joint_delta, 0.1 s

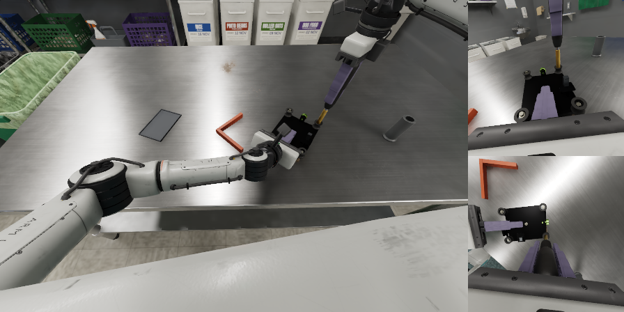R joints 96 55 -88 80 -88 98 -7, 522 -378 165, 1 0 -100, 53 -85 0, 34. L joints 58 -3 -95 82 -3 -42 -108, 493 -269 44, 61 -68 -40, -75 -67 0, 0. Torso joints 294. Camera 139 -11 491, 55 -9 -83, -17 -99 0

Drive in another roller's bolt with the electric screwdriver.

R494500497498499495498490 L502498499497506500498500
